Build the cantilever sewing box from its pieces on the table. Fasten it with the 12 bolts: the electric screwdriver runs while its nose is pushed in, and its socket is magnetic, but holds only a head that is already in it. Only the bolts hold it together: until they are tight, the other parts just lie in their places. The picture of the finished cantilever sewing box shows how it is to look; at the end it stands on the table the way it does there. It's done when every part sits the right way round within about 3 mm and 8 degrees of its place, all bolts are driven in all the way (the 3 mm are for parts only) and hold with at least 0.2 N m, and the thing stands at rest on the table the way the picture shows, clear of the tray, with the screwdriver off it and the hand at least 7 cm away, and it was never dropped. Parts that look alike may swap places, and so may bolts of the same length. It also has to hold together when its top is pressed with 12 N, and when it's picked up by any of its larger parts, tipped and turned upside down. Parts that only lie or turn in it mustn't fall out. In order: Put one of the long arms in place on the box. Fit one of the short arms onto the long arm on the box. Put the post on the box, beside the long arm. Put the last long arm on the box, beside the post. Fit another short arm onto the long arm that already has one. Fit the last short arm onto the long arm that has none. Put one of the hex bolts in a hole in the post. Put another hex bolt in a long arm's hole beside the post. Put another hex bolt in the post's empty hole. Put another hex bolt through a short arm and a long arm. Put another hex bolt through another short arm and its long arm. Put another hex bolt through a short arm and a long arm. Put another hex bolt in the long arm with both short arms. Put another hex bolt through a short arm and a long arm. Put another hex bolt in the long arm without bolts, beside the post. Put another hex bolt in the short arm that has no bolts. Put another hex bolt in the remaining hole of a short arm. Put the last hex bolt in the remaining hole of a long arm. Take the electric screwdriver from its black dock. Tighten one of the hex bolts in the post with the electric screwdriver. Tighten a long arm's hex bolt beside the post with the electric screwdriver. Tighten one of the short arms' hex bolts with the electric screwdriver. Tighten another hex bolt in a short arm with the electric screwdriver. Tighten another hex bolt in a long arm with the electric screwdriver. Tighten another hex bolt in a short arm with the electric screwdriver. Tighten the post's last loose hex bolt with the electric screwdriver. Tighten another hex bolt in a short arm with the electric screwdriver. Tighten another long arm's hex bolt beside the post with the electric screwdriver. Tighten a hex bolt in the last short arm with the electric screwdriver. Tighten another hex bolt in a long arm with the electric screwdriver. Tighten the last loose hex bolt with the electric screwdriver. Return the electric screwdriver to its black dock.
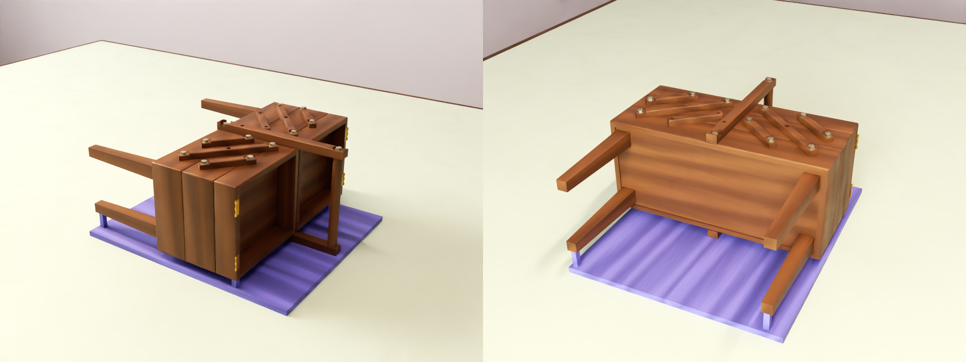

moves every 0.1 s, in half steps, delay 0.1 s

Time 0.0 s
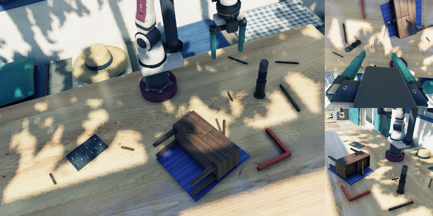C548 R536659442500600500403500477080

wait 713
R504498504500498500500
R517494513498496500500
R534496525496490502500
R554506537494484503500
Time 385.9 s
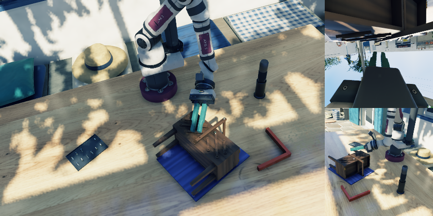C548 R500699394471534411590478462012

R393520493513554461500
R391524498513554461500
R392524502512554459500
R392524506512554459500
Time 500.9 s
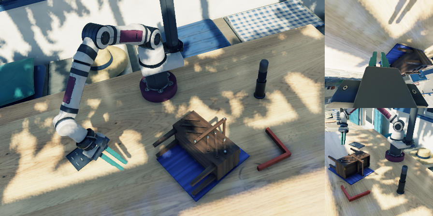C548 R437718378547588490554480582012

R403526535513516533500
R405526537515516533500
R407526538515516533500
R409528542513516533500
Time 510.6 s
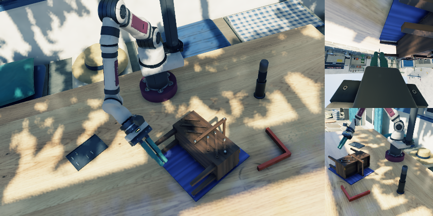C548 R478708371559562448569494572006

R605478505478470474500
R605476509476470476500
R603478511476470476500
R595482512478472476500
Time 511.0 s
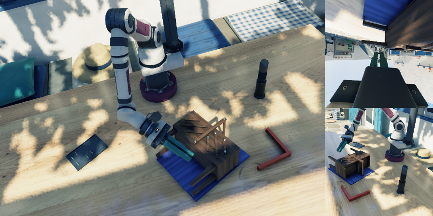C548 R501703372578542454552497585006

R581490511482476478500
R555502507488486483500
R530512503495492490500
R512516501
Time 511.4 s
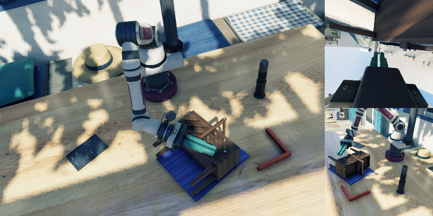C548 R518701374590525463538502593006

R504512502
hold
R500502500
hold
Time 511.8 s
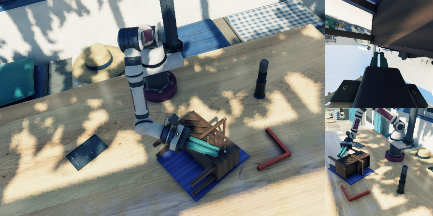C548 R519703374590523464536502593006

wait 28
R500502500
R500504500
R502506500
R502508500
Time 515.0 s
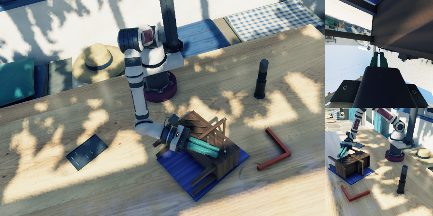C548 R519704374590523464536502593006

hold
hold
R500502500500500500500
hold
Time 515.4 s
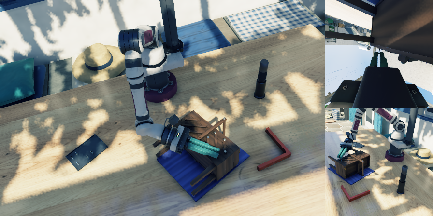C548 R520704374591523464536502593006

hold
hold
hold
hold
hold
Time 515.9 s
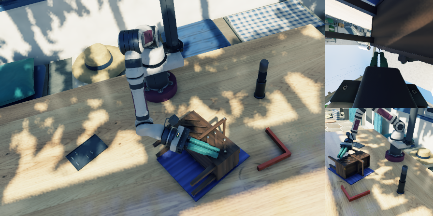C548 R520704374591522464536502593006

hold
hold
hold
hold
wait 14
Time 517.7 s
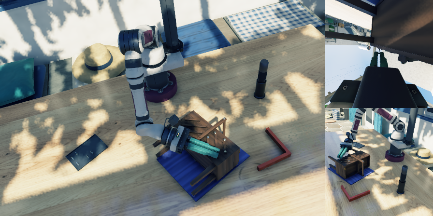C548 R520704374591522464536502593006

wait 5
R498500500
R498498502
hold
R500504502
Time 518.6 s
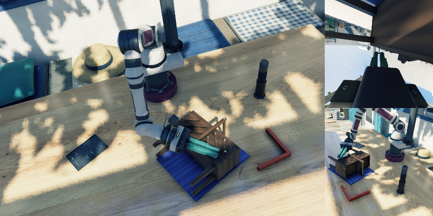C548 R519704375591523464536502593006

hold
hold
hold
hold
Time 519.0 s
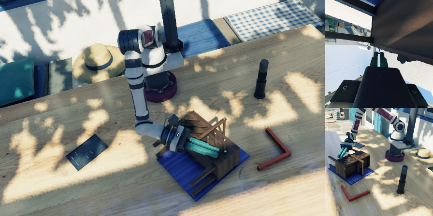C548 R519704375591522464536502593006

hold
hold
hold
hold
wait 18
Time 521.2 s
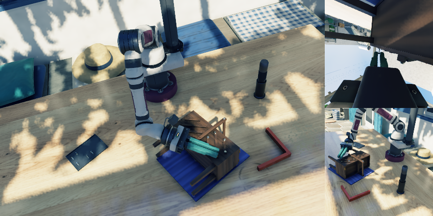C548 R519704375591522464536502593006

hold
hold
hold
hold
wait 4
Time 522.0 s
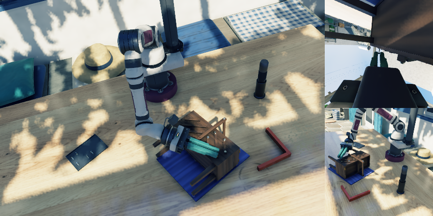C548 R519704375591522464536502593006

R500502500
R500498500
R500498498
R500502498
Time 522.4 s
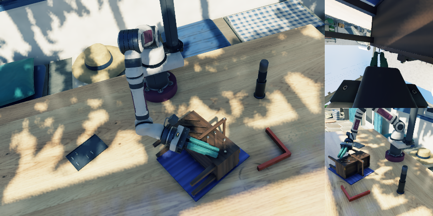C548 R519704375591523464536502593006

R500504500
hold
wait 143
R500502500
R500504500
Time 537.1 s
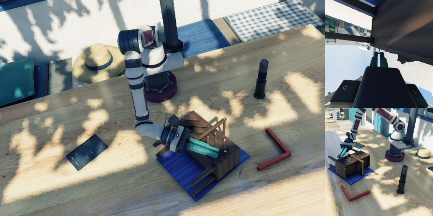C548 R519705375591523464536502593006

R500504500
R500506498
R500506498500500500514
R500502500500500500506
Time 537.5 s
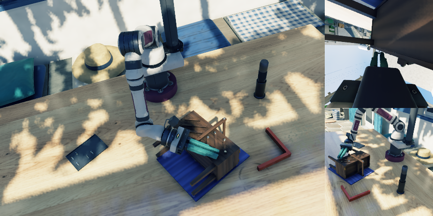C548 R519706374591523464536502593009

hold
hold
hold
hold
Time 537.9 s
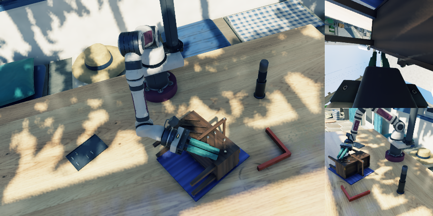C548 R519706374591523464536502593012

R498490500
R492474499498502504500
R469474495501508510500
R435488490509516515504
